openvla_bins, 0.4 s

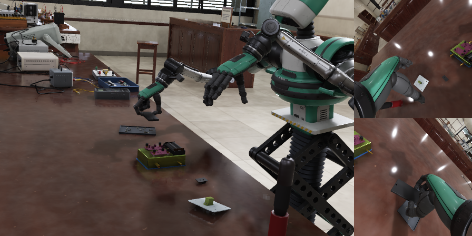R -115 -6 1756, -8 97 25, -90 4 -44, 23, tips 16 21 107, 17 72 107, 6 45 63, -10 43 56, -22 41 51. L 136 -50 1245, -7 96 26, 93 -3 36, 96, tips 15 12 123, 21 -106 124, 4 -106 125, -13 -107 122, -28 -104 102. Base. Camera 540, 8 -96 -26

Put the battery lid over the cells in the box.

154 139 70 127 128 129 21 128 128 128 128 128 128 128 128 128 128 128 128 128 128 128 128 128 128 128 128 128 255 128 128 128 128 128 128 128 128 128 128 128 128 128 128 128 128 128 128
